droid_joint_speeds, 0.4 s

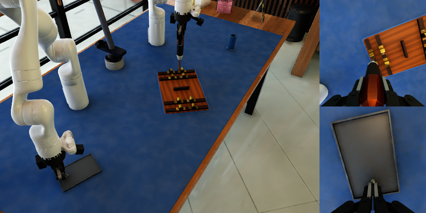R joints -51 37 1 116 -2 27 111, 307 -642 793, 0 0 -100, 84 -54 0, 2. L joints 44 12 9 114 -3 55 127, 334 128 965, -1 1 -100, 34 -94 -1, 30. Camera 875 -877 1617, -40 60 -70, 83 55 0

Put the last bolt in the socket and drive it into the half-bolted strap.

[0.00, -0.06, 0.00, -0.01, 0.01, 0.07, -0.01, 1.00, 0.00, 0.00, 0.00, 0.00, 0.00, 0.00, 0.00, 1.00]
